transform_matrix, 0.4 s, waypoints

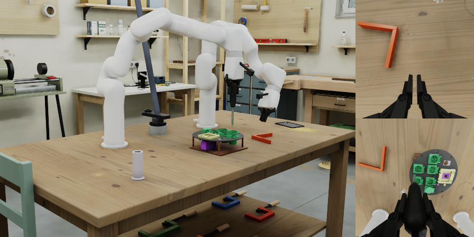R 444 78 271, 1 -1 -100, 5 -100 1, 31. L 385 426 87, -1 -49 -87, -100 8 -3, 8. Camera 1681 -1496 498, -70 69 -18, 70 72 0
right matrix: 0.999 0.053 0.014 0.444 0.053 -0.999 -0.009 0.078 0.014 0.009 -1.000 0.271; gripper: 0.031
left matrix: -0.081 -0.997 -0.010 0.385 -0.868 0.076 -0.491 0.426 0.490 -0.031 -0.871 0.087; gripper: 0.008

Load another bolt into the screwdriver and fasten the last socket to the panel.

right matrix: 0.999 0.052 0.015 0.444 0.053 -0.999 -0.008 0.078 0.014 0.009 -1.000 0.271; gripper: 0.000
left matrix: -0.128 -0.992 0.003 0.352 -0.981 0.126 -0.146 0.571 0.144 -0.022 -0.989 0.072; gripper: 0.009
